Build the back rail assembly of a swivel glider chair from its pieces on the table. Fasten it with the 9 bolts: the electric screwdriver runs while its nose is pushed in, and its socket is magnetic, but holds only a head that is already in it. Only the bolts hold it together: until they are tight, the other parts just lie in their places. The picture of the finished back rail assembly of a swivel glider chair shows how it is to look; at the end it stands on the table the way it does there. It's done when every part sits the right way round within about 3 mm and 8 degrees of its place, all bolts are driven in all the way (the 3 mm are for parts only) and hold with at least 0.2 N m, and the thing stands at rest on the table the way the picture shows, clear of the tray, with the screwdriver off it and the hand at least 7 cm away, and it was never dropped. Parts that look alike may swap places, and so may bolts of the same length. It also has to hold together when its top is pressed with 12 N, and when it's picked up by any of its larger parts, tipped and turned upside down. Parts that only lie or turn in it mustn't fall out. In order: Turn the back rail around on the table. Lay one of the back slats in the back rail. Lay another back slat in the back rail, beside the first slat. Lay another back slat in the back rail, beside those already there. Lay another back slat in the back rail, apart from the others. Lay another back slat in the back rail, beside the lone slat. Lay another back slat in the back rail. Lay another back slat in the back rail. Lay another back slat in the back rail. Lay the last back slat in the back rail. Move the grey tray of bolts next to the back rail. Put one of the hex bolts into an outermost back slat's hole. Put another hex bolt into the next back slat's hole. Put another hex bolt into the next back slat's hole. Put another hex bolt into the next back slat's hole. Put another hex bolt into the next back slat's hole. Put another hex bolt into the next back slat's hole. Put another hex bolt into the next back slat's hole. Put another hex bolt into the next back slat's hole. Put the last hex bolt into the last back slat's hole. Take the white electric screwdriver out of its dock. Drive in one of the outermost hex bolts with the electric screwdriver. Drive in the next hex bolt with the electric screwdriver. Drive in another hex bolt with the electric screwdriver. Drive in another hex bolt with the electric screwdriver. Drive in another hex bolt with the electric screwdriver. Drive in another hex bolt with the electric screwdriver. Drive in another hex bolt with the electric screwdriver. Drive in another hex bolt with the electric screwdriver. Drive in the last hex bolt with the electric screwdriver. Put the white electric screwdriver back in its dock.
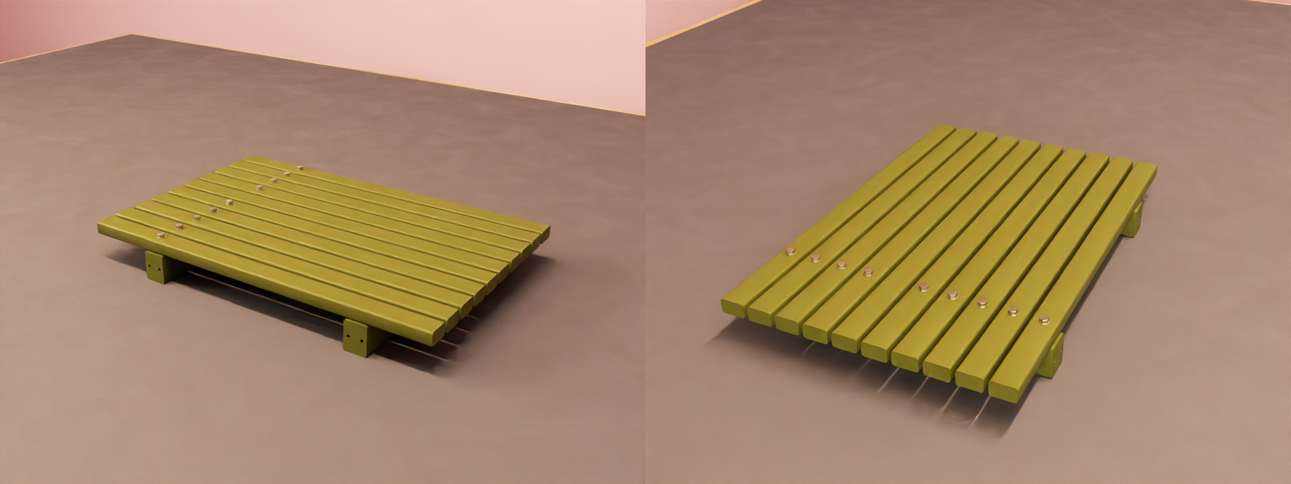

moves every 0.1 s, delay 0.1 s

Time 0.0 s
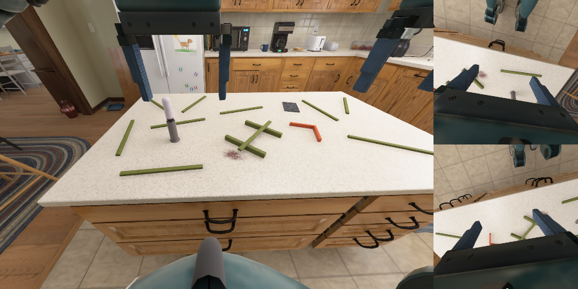C539 R574520312497600502400497498110e611484248 L486520308505600501400505498110e421499293 E498539

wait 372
R500498500 L500498500
R500492500e500492500 L500492500e500492500
R500485500e500484500 L500485500e500484500
R500478500e501477500 L500478500e499477500
R500473500e501473500 L500473500e499473500
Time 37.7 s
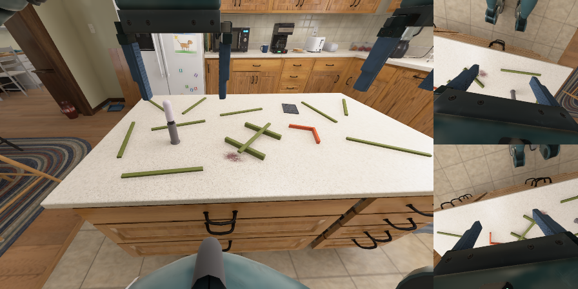C539 R574519312497600502400497498110e611485248 L486519308505600501400505498110e421500293 E498539

R500470500e501468500 L500470500e500469501
R500469500e502466500 L500469500e499468502
R500470500e504466501 L500471500e498468503
R500475500e506469501 L500475500e498472505
R500480500e507473501 L500480500e497477506
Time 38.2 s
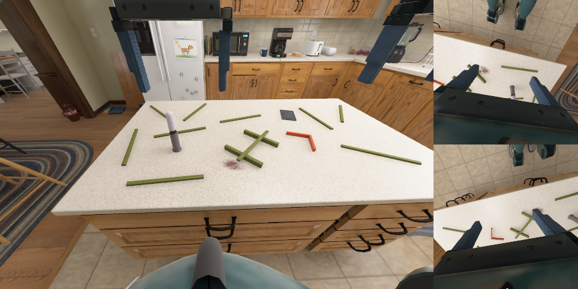C539 R574516312497600502400497498110e609484248 L486516308505600501400505498110e422498292 E498539

R500488500e507481501 L500488500e497484506
hold
hold
hold
hold
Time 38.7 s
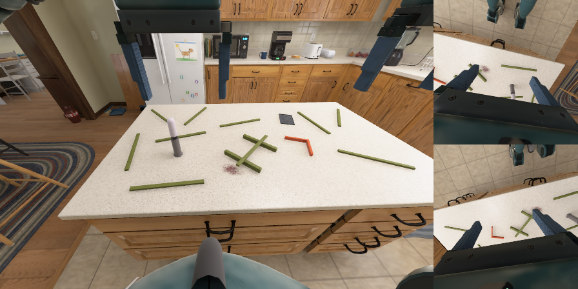C539 R574519312497600502400497498110e610484248 L486519308505600501400505498110e421499293 E498539

hold
hold
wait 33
B501497496
B503491487
B505483477
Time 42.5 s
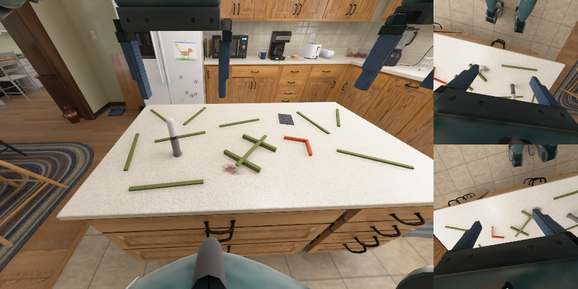C539 R574519312497600502400497498110e610484248 L486519308505600501400505498110e421499292 E498539

B506476468
B507470460
B508468456
B509467456
B508469458
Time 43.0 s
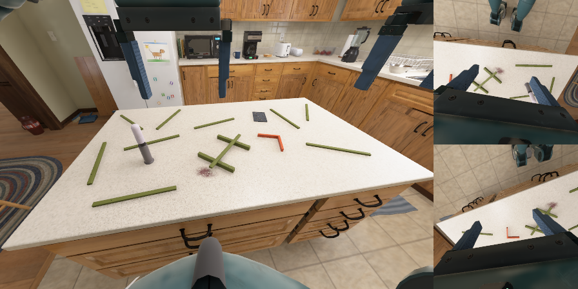C539 R574519312497600502400497498110e608484249 L486519308505600501400505498110e418499291 E498539

B507472462
B506477469
B504484478
B502492488
B502496493
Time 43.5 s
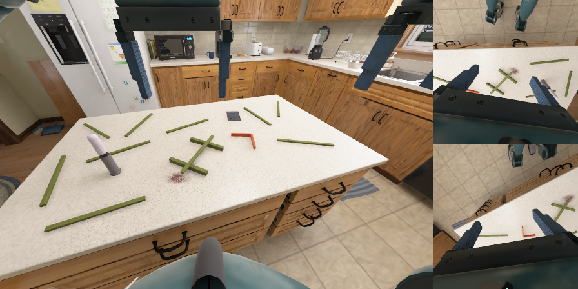C539 R574519312496600502400496498110e609484248 L486519308505600501400505498110e420498292 E498539

B505492487
B510484474
B514476462
B517470454
B518467450
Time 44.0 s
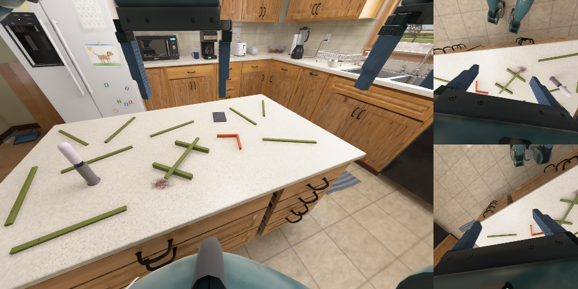C539 R574519312497600502400497498110e608484249 L486519308505600501400505498110e418499290 E498539

B518468450
B517471455
B514477463
B509484475
B504493488
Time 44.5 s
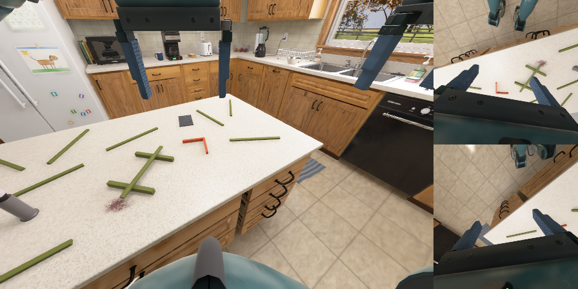C539 R574519312496600502400496498110e609484248 L486519308505600501400505498110e419498291 E498539

hold
hold
hold
hold
hold
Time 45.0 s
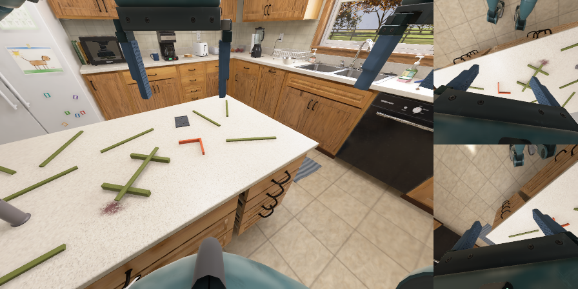C539 R574519312497600502400497498110e610484248 L486519308505600501400505498110e421499293 E498539

hold
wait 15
R499501501501500502500
R497503501501501504500e502501497
R495504502502502507500
R492505502503502509500e504502492
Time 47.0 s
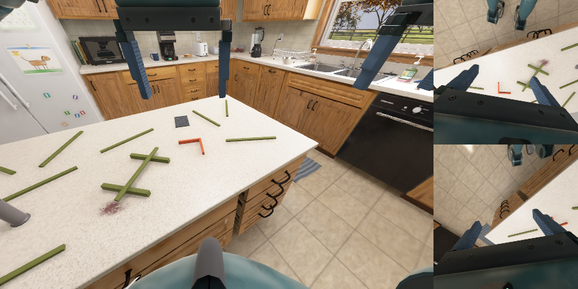C539 R574519312494600503400494498110e611484247 L486519308505600501400505498110e421499293 E498539

R490506503504503512500e505503489
R488506505505504514500e506504489
R487506506505505517500e508507488
R486504507506507519500e509508486
R484502508506509522500e510510485
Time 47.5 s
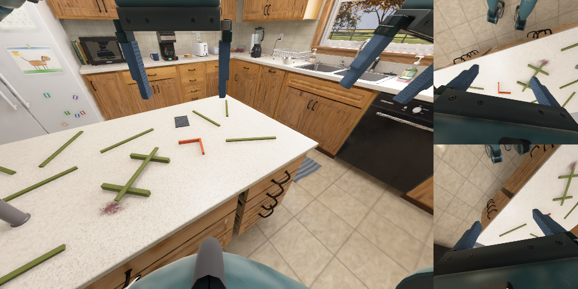C539 R568522315471595511404471503110e614486242 L486519308505600501400505498110e421499293 E498539

R483499510506510525500e511511485
R484496513506511527500e511513485
R485493515507514529500e512515484
R488490517506516530500e512517484
R493486519505518532500e512518485
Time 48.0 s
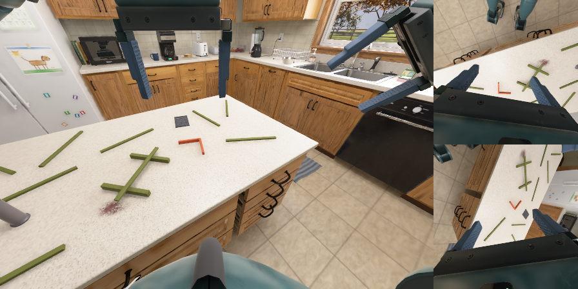C539 R559520321436570531430430514110e620493234 L486519308505600501400505498110e421498293 E498539

R499485521503521533500e512520486
R506486523501522534500e512522487
R513489524499524534500e512523489
R520495525496526534500e511524491
R525502525493527534500
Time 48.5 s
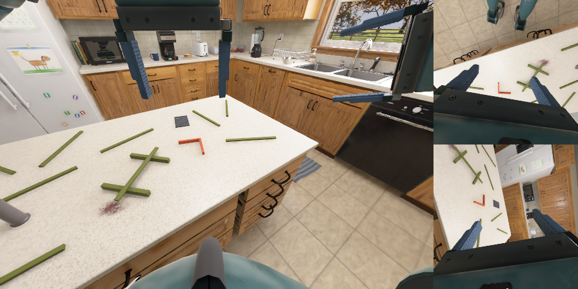C539 R562512333425524562492404527110e626504227 L486519308505600501400505498110e421499293 E498539

R529513524490527533500
R530524521487527531500
R529536517483526528500
R525546512480525526500e505520501
R520553508478524524500e506523505
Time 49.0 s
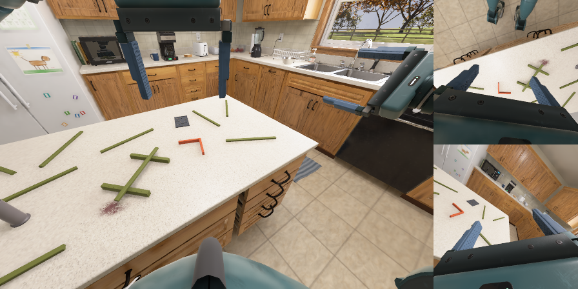C539 R578521345457503590560427532110e631517225 L486519308505600501400505498110e421499293 E498539

R514554505477521522500e506526511
R507549505477518520500e506528518
R499543507478516518500
R490537509479513516500
R484532508481510513500
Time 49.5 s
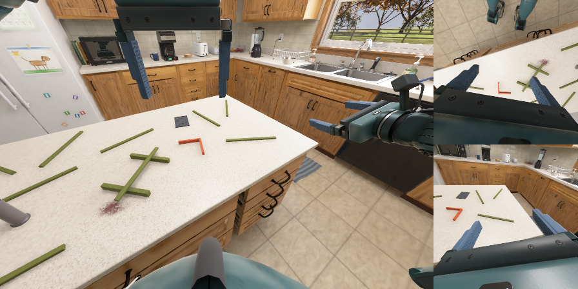C539 R585549349485531594593471524110e634531233 L486519308505600501400505498110e421499293 E498539

R479526506482507510500e497524538
R475521503482505508500e494518539
R473516501483504505500e492512538
R474513499485502502500 Le502503499
R476510497487501501500e490505532
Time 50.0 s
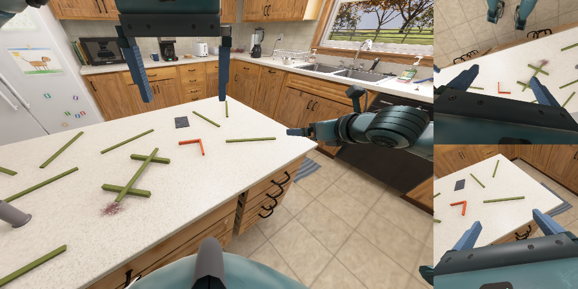C539 R573565351489558580598495517110e632544253 L486520308505600501400505498110e421499293 E498539

R478508495488500500500
R482503495490500499500
R484505494491500499500e492498519
R487503496494499498500
R490502496496499498500
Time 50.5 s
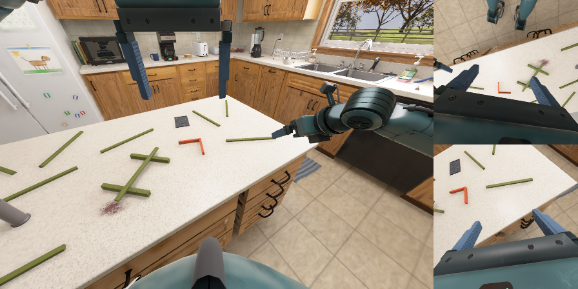C539 R562568348490574567599499516110e627544267 L486519308505600501400505498110e421499293 E498539

R494501497497500499500
R497500499498500500500
hold
R500500500
hold
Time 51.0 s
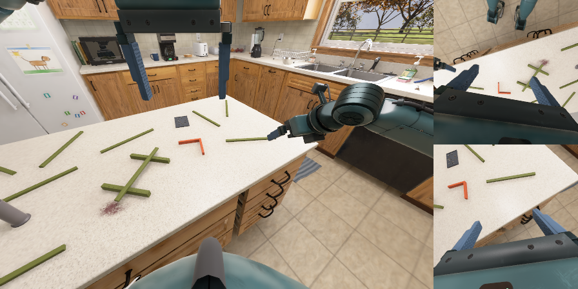C539 R559568347490577563598498517110e625544271 L486519308505600501400505498110e421499293 E498539

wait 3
L502501499499499499500
L504503498497498496500
L506505498494497494500
L509506497492496492500e495507501
L512507496490495490500
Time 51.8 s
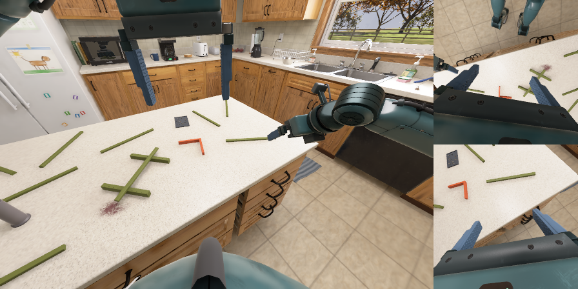C539 R559568347490577563598498517110e625544271 L488521308511599496401511494110e420500294 E498539

L514506494488493487500e491511502
L516506494485491485500
L518504494482489484500e488515503
L520500494478486483500
L521496496476484482500e486518502
